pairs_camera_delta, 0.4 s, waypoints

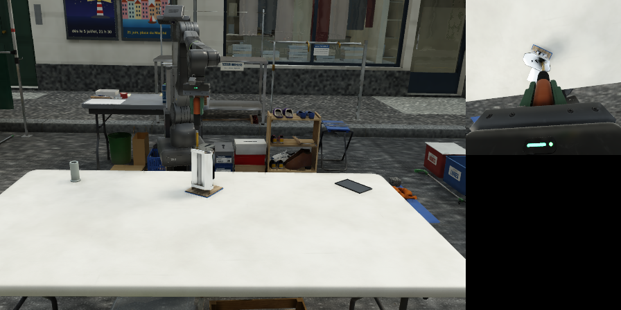R -155 -189 1828, -2 95 32, -100 -3 3, 29. Base. Camera 1518, 2 -95 -31

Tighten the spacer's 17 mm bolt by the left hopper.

position x=+0 y=+0 z=+0 rotation rx=+0.1 ry=+0.0 rz=-0.1 grip=-29 | base forward=+0 left=+0 turn_left=+0.0
